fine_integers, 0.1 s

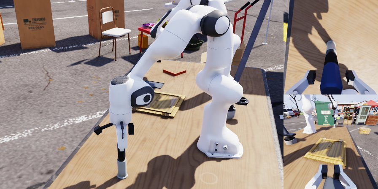R 501 -332 199, -16 98 -14, 99 16 0, 13. L 416 696 175, 2 1 -100, 41 -91 0, 60. Camera 34 1705 901, 25 -87 -43, -96 -28 0
50059,-33183,19881,-11798,-13906,-10303,1273,41632,69607,17526,-30695,-6520,-282,6034

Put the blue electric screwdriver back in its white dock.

50059,-33191,19884,-11801,-13893,-10300,1273,41616,69506,18226,-30695,-6521,-284,6034
